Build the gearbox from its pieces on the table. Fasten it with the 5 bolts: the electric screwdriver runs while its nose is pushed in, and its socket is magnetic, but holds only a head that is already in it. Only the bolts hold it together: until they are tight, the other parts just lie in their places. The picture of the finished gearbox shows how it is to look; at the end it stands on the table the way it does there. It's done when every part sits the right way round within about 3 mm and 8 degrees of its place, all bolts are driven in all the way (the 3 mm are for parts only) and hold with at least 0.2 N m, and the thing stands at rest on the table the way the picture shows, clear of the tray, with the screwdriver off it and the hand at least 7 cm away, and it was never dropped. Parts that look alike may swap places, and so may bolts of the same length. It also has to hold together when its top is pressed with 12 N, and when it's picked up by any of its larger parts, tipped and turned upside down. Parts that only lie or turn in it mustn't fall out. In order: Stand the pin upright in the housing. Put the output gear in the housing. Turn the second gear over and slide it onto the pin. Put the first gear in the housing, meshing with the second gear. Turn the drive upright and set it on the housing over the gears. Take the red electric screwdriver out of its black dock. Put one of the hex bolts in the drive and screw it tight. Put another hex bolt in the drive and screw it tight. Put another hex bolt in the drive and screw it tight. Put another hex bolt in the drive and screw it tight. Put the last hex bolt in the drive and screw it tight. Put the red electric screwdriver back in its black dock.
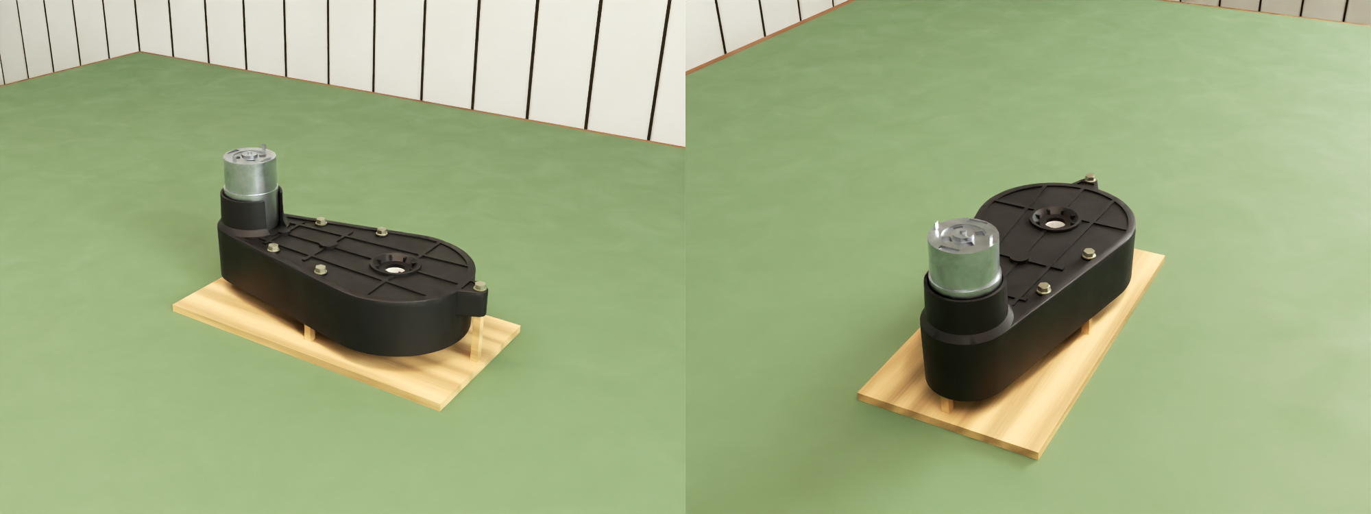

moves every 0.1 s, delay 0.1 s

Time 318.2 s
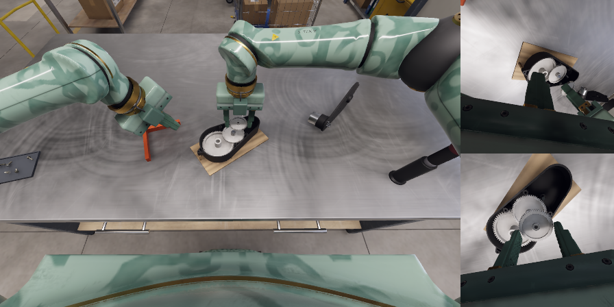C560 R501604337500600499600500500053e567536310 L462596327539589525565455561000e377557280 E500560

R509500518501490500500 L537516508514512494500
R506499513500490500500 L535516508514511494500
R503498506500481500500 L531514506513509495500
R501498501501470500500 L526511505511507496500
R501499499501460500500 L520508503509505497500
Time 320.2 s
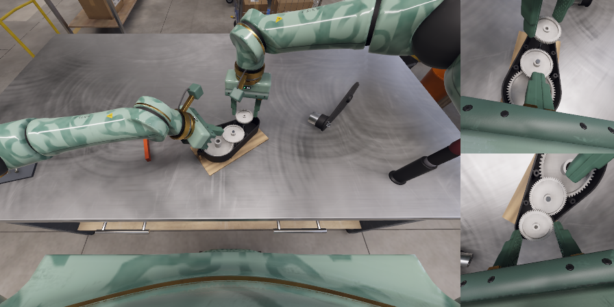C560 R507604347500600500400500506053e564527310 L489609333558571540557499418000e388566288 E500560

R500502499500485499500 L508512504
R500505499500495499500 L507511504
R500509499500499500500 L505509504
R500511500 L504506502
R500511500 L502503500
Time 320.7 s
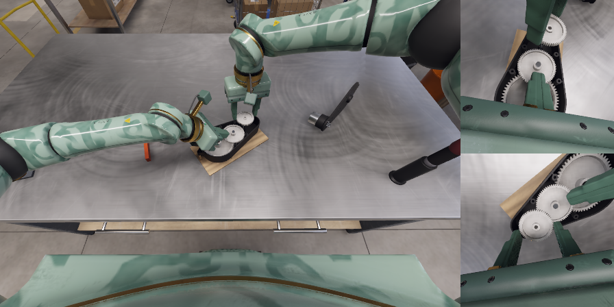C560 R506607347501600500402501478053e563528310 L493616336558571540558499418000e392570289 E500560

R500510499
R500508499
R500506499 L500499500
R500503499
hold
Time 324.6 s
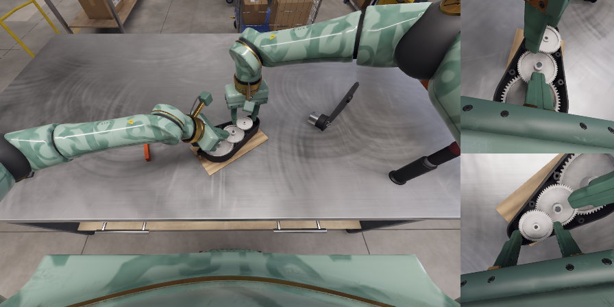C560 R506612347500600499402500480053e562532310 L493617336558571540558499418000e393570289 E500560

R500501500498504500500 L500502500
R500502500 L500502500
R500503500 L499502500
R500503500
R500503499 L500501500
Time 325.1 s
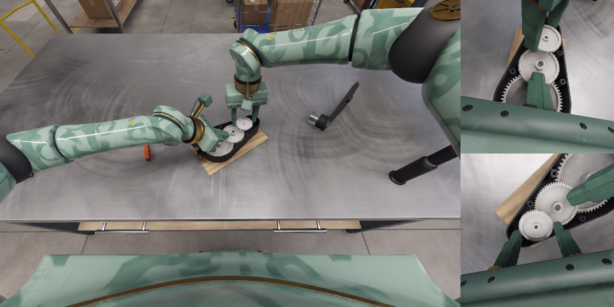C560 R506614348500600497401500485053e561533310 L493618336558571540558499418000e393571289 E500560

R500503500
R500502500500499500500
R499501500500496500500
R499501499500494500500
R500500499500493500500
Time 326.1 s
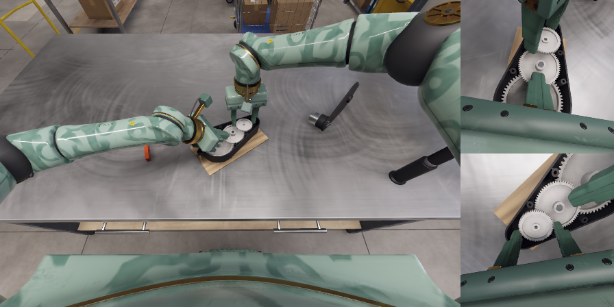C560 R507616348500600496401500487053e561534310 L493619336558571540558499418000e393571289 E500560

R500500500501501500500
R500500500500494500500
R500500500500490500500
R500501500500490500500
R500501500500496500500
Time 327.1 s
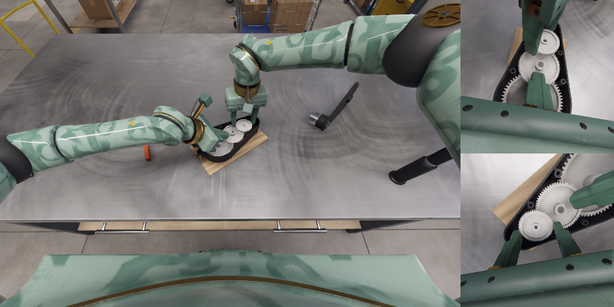C560 R506617348500600496402500480053e561535311 L493619336558571540558499418000e393571289 E500560

R500501500 L500496500
R500501500 L500495500
R500502500 L500494500
R500502500 L500494500
L500495500
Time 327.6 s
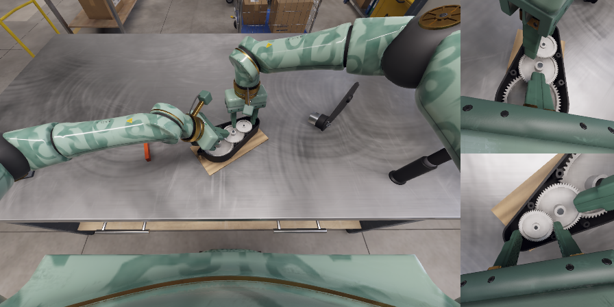C560 R506618348501600497402500479053e561535310 L493616336558571540558499418000e393570289 E500560

hold
R500500500
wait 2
R500500500500500500514 L500497498
R500500500500500500506 L498492497
R500498500 L495486496
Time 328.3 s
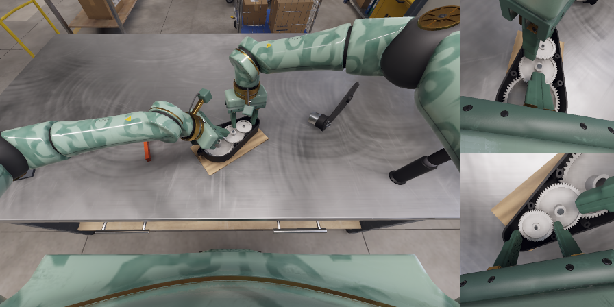C560 R506618348501600497402500479066e560535310 L493615336558571540558499418000e392569289 E500560

R500494499 L493480494
R500490499 L492476493
R500486500 L491475494
R500484500 L491479495500500501500
R500485499 L494484495
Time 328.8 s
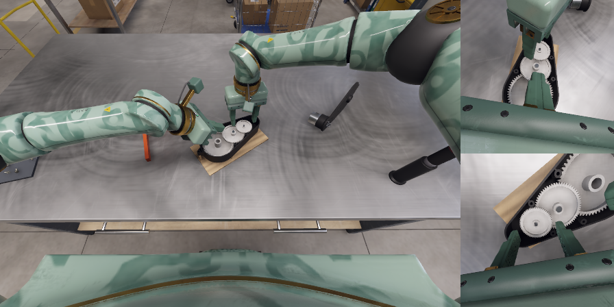C560 R506614348500600497402500479059e561533310 L489604333558571540558499418000e387563289 E500560

R500486499 L497490496500500500500
R500488499
R500492499 L500499500
hold
hold
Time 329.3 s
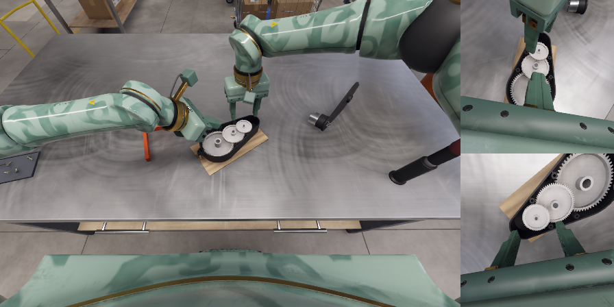C560 R506607348501600497402500479059e562529310 L487600332558571540558500418000e385560288 E500560

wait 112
R500500499500501500500 L499499499
R500499499500511499500 L495499498498499500500
R500499499500524499500 L490499498496497501500
R500499500500536499500 L484499497493494502500
R500500500500545498500 L480499495490493502500
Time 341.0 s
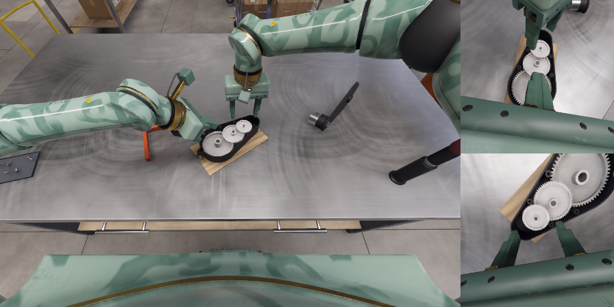C560 R506607348501600497400501497059e562529310 L485600332556573539560498420000e384559288 E500560

R500500499500549498500 L474499494488491503500
R500500499501549498500 L470498494487489504500
R500499499501549498500 L468498493487488504500
R500499499500550499500 L467498493487488505500
R500499500500550499500 L466499493487487505500
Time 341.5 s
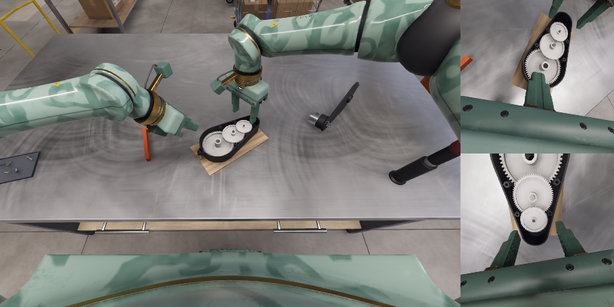C560 R506607347502600496436504577059e562530310 L470599329545583532574485434000e377551283 E500560

R501500500500549498500 L466499494487487505500
R500500499501549498500e503507500 L467498493488487506500
R500499500501549498500 L467498493488486507500
R500500499500549498500 L468499493489486507500
R500500499500549498500 L468500494489486507500
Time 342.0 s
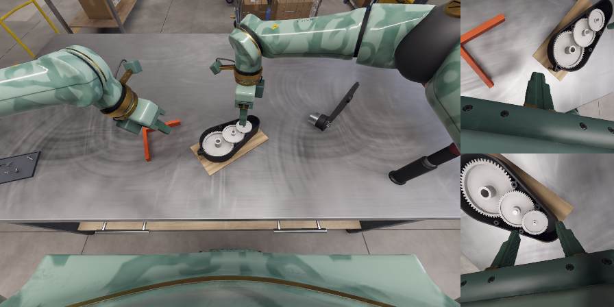C560 R506607347501600496525504597059e563533310 L451598325530593520589480459000e371544278 E500560

R500499499501549498500 L467499494490485507500
R500499500501550498500 L466498493490485508500
R500500500500550499500 L467497492491485508500
R500500500500549499500 L467498493492486508500
R500499499500549498500 L470499495493487508500
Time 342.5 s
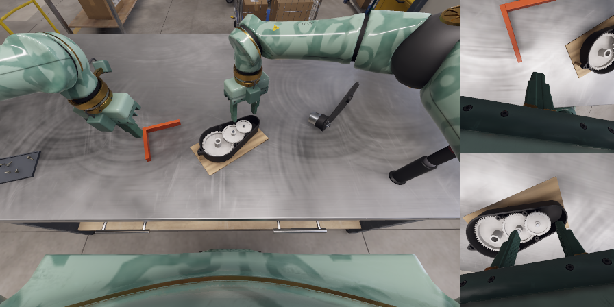C560 R506607347500600495593502536059e564536310 L433598321514599508599487489000e368540273 E500560

R500499499501550498500 L474499496494489507500
R500500500501550498500 L480499497495491506500
R501500500500549498500 L487499497497493505500
R500499500500549498500 L493499498
R500499499500548498500
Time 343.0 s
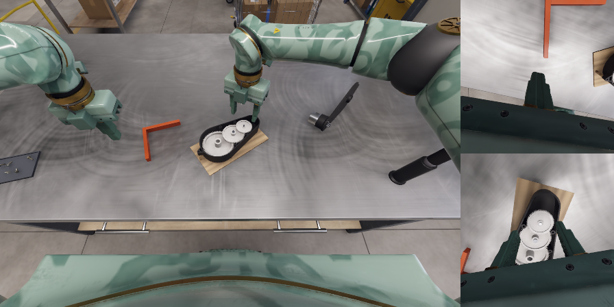C560 R505607347500600496584498445059e565539310 L421597319502600499600498509000e366537270 E500560

R500499499500542499500
R501499499500533499503
R506500501500521499500
R511501501500511499496
R518501503501509500500
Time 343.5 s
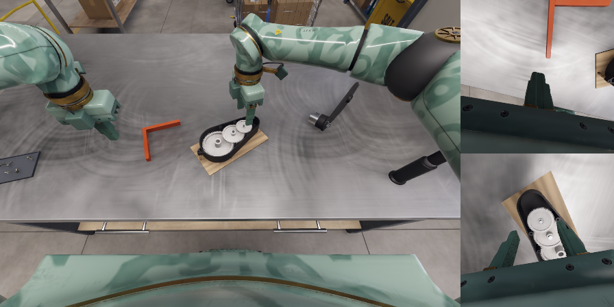C560 R507607348500600496528497404062e566541310 L420597319501600499600499509000e366537270 E500560

R524501505501511500500
R529502506500513500500
R532503507500516499500
R535502508501517499500
R537501508501517500500
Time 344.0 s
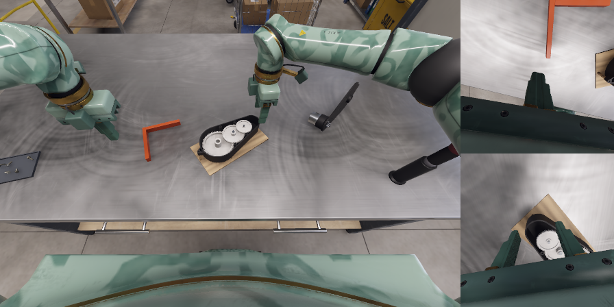C560 R520609351500600497505497400058e576542308 L420597319501600499600499509000e366537270 E500560

R538501508501518500500
R539501509500518499500
R539502508500518499500
R538503507501518500500
R537502507501518500500
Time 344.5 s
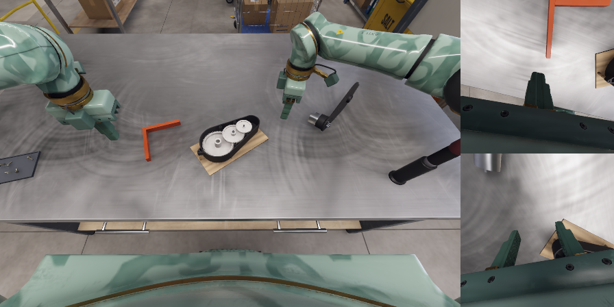C560 R541610356500600499471499404058e589543303 L420597319501600499600499509000e366537270 E500560

R536501507501517500500
R536501507501517499500
R536501507500517499500
R532505507500515500500
R527509506501513500500
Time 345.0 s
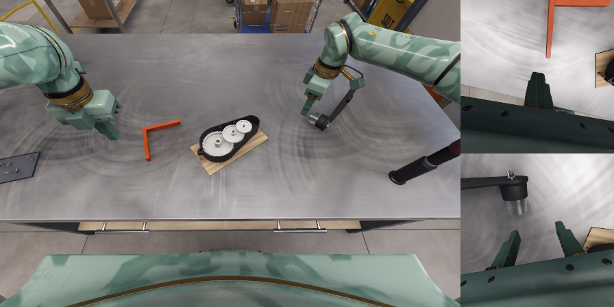C560 R562611360500600500441500419058e597544298 L420597319501600499600499509000e366537270 E500560

R520510504501510500500
R513510503500506500500
R507510501500503500500
R503509500
R501505500
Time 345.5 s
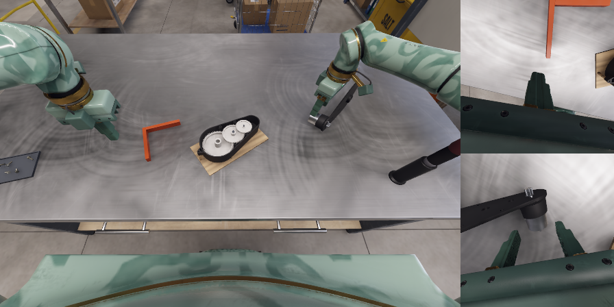C560 R572616362499600500429500430058e599547296 L420597319501600499600499509000e366537270 E500560

hold
hold
hold
R500500499500501500500
hold
hold
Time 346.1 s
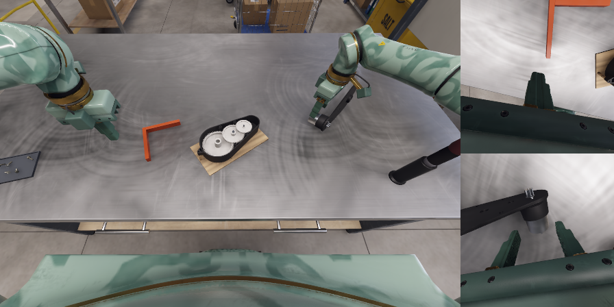C560 R572618362499600500428500430058e599548296 L420597319501600499600499509000e366537270 E500560

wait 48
R500502499
R500507499
R500513499500499500500
R500516499
R499516499
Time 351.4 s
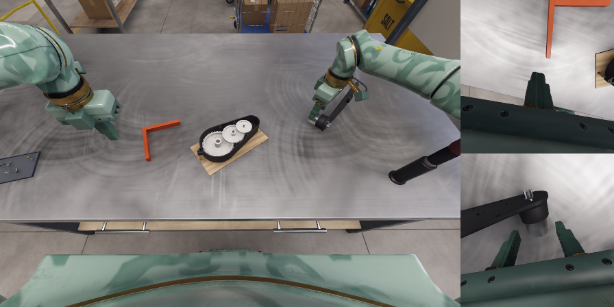C560 R572621362499600500429500430058e598550296 L420597319501600499600499509000e366537270 E500560

R499515500
R500512500
R500507500
R500503500
hold
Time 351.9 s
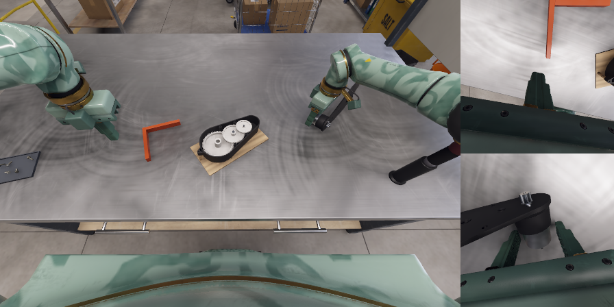C560 R572629362499600500429500430058e596554297 L420597319501600499600499509000e366537270 E500560

hold
R500499499501500499497
hold
R500499500500500500497
R500500500
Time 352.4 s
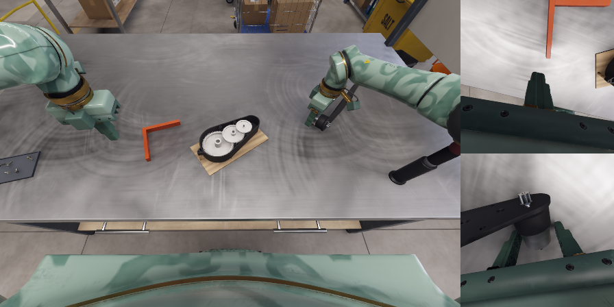C560 R571629362500600501429501430055e596554296 L420597319501600499600499509000e366537270 E500560

R500500499500500500497
hold
R501499500500500500497
R500499500
R500499500500500500497
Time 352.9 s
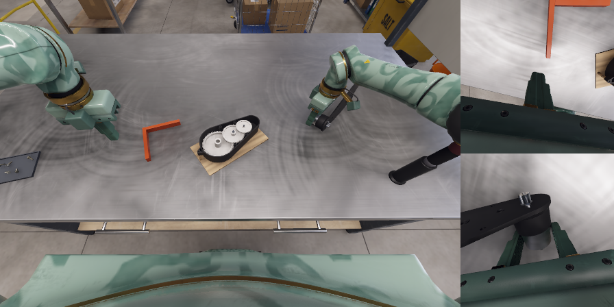C560 R572629362500600501429501430046e596554297 L420597319501600499600499509000e366537270 E500560

hold
R500500499500500500497
hold
R500500499500500500497
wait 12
R500499499
R501497498
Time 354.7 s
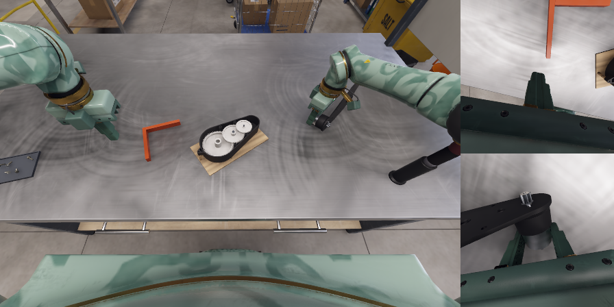C560 R572629362500600501429501430041e596554296 L420597319501600499600499509000e366537270 E500560

R502493496500500501500
R504489495499500501500
R506487495
R507487494499500500500
R509485493
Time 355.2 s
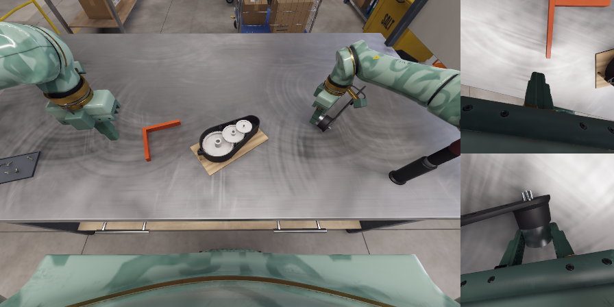C560 R573625360499600500429499429041e599552295 L420597319501600499600499509000e366537270 E500560

R510486491499500501500
R511491490499499501500
R510492490
R511493490 L500500499
R511497490499499500500
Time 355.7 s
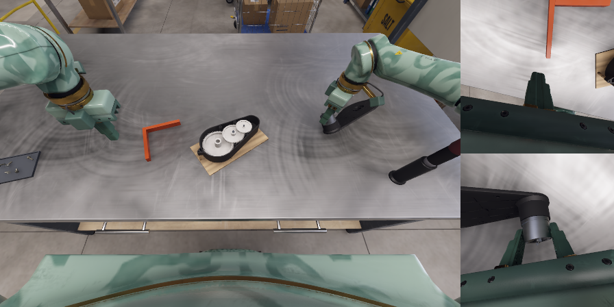C560 R579620355497600498430497429041e606549291 L420597319501600499600499509000e366537270 E500560

R511498490
R511496490500499500500
R510500490500499500500
R508499492
R507500493
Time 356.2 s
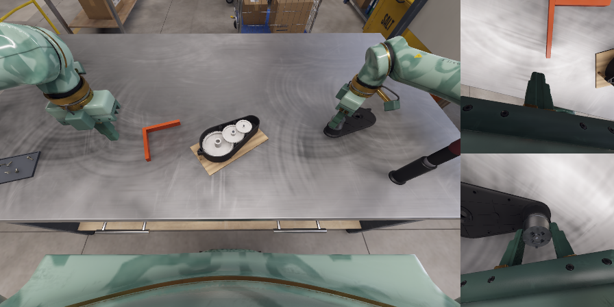C560 R584618350496600498431496427041e611548286 L420597319501600499600499509000e366537270 E500560

R506500495
R506501496499500500500
hold
R503503499499500500519
hold
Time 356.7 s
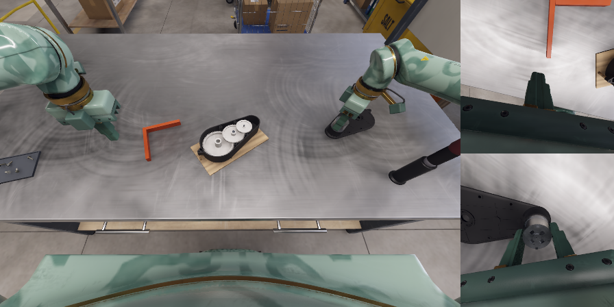C560 R586618348496600498432496427041e614547283 L420597319501600499600499509000e366537270 E500560

R501501500500500500500
hold
hold
hold
hold
hold
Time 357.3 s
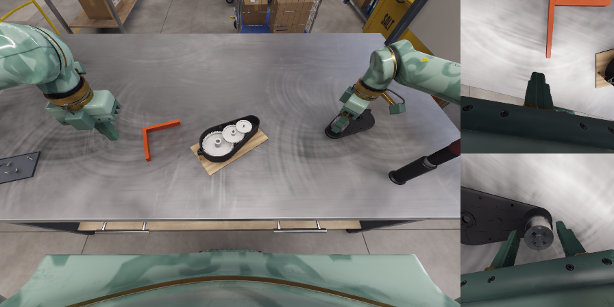C560 R587619348497600498432496427060e614547283 L420597319501600499600499509000e366537270 E500560

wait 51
R500500499500501500500
R500500499500503500500
R500499499500506499500
R499499499501509499500
R499499499501511499500
R500500499501512499500
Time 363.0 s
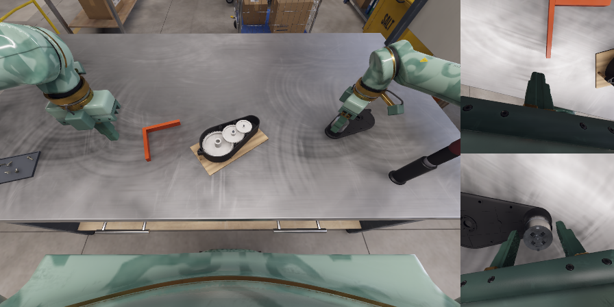C560 R586619348497600498426497433060e614548283 L420597319501600499600499509000e366537270 E500560

R499500499501511499500
R499500499501508500500
R500499499500506500500
R500499499
R500499499500501500500
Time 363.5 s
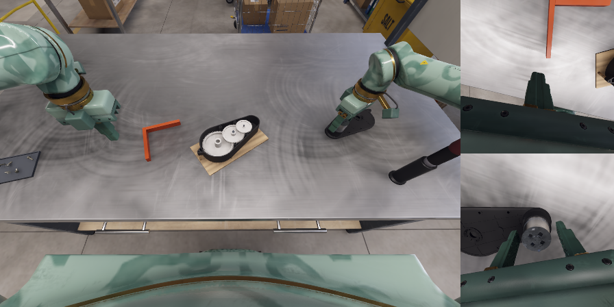C560 R586619347498600500415499447060e614548282 L420597319501600499600499509000e366537270 E500560

R500500499500500500460
R500500500500500500460
R500500500500500500460
R499499499500500500490
R499499499501500500490
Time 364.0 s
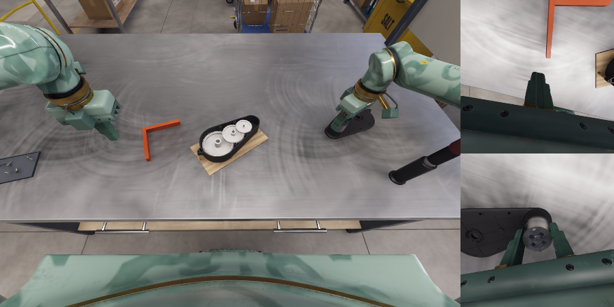C560 R586619347499600500414499448040e614548282 L420597319501600499600499509000e366537270 E500560

R499499499501500500490
hold
hold
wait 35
R499496500
R499491500
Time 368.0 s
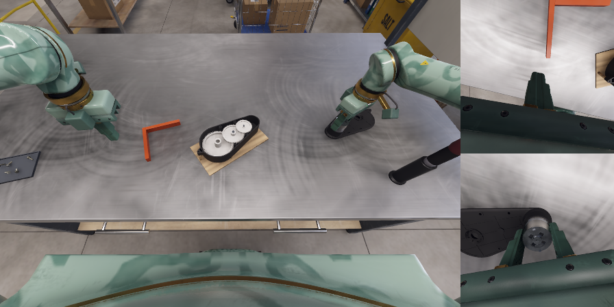C560 R586619347498600500414499448041e615548282 L420597319501600499600499509000e366537270 E500560

R500484500500499500500
R501479500500497499500
R500473500501495499500
R500470500501492499500
R500469499501488499500
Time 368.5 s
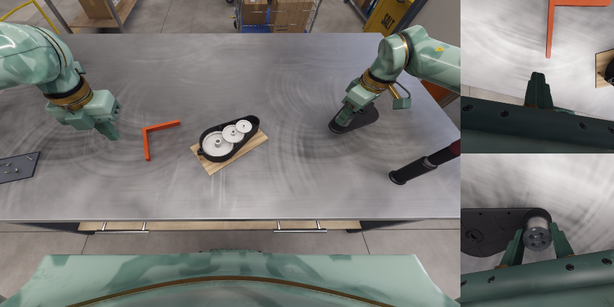C560 R586610347498600500418498443041e615545281 L420597319501600499600499509000e366537270 E500560

R500469499501485499500
R500468499501483499500
R500469499501482500500
R500470500501482500500
R501470501501482499500
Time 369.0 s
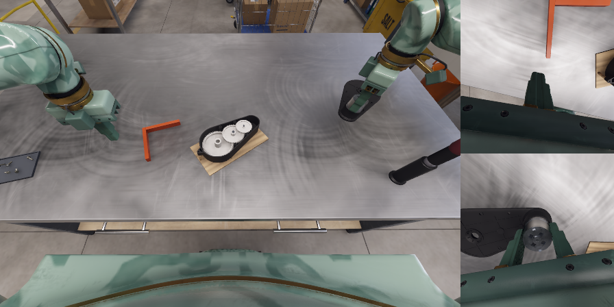C560 R586594347497600499440498420041e617537281 L420597319501600499600499509000e366537270 E500560

R500470501501481499500
R500470500502481499500
R500470499502482499500
R499470499501482500500
R496472500501482500500
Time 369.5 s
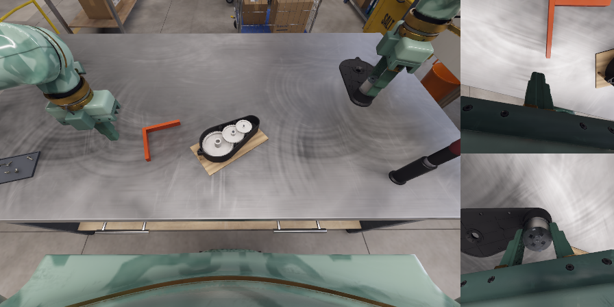C560 R586579347498600499472499404041e616529281 L420597319501600499600499509000e366537270 E500560

R493475501502482499500
R489480501502481499500
R484485500501481500500
R478490500501482500500
R474493500502482500500
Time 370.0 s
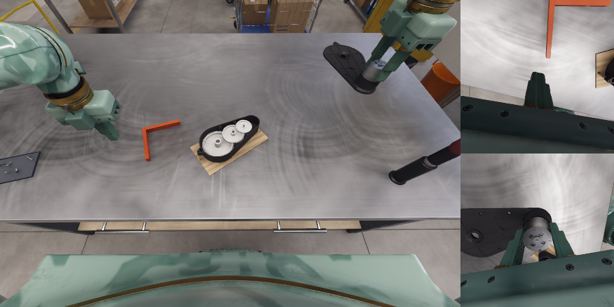C560 R580569347498600499508499400041e614523283 L420597319501600499600499509000e366537270 E500560

R472496500502482500500
R471497501502482500500
R472498501502482500500
R472498501501481501500
R472497501501481501500
